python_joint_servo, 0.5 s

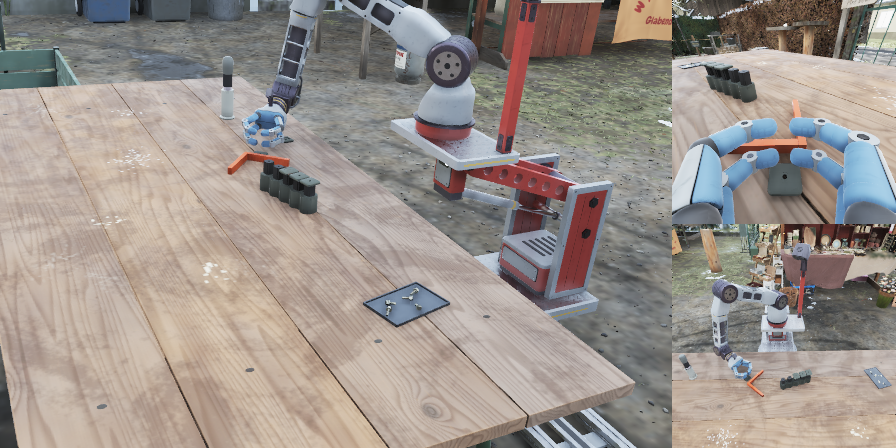R joints 47 59 110 80 75 -78, 786 -182 814, 62 73 -28, 76 -65 0, 11, tips 18 -14 131, 18 13 131, -18 14 131, -18 -13 131. Torso joints 380. Base. Camera 1541 1689 1544, -43 -79 -44, -89 45 7
arm.servo_j([0.825, 1.025, 1.918, 1.398, 1.314, -1.369])
arm.gripper.move(0.011)
arm.move_thumb(0.018, -0.014, 0.131)
arm.move_index(0.018, 0.013, 0.131)
arm.move_middle(-0.018, 0.014, 0.131)
arm.move_ring(-0.018, -0.013, 0.131)
torso.move(0.380)
base.move(0.000, 0.000, 0.000)

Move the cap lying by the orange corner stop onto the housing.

arm.servo_j([0.811, 0.973, 1.944, 1.379, 1.217, -1.331])
arm.gripper.move(0.033)
arm.move_thumb(0.018, -0.027, 0.131)
arm.move_index(0.018, 0.026, 0.131)
arm.move_middle(-0.018, 0.026, 0.131)
arm.move_ring(-0.018, -0.026, 0.131)
